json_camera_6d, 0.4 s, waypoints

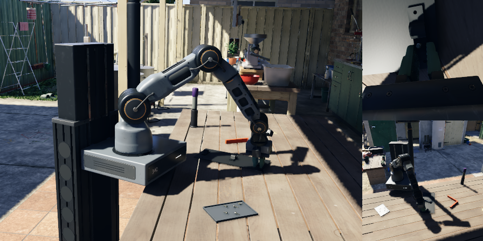R 324 177 1545, 9 88 47, 90 13 -43, 16. Base. Camera 571, 3 -97 -25
{"arm": {"position": [0.324, 0.177, 1.545], "rotation": [0.436, -0.459, 0.774, 0.895, 0.133, -0.425], "gripper": 0.016}, "base": [0.000, 0.000, 0.000]}

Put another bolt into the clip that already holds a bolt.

{"arm": {"position": [0.319, 0.147, 1.526], "rotation": [0.505, -0.416, 0.756, 0.861, 0.192, -0.470], "gripper": 0.024}, "base": [0.000, 0.000, 0.000]}
